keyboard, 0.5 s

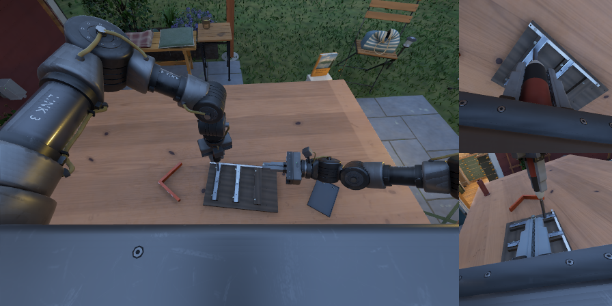R 136 595 286, -96 21 16, 17 0 99, 2. L -51 610 333, -1 100 1, 94 0 34, 31. Base. Head 0 60. Camera 755, 0 87 50, 100 0 0

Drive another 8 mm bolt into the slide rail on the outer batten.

R> x2 L> x21
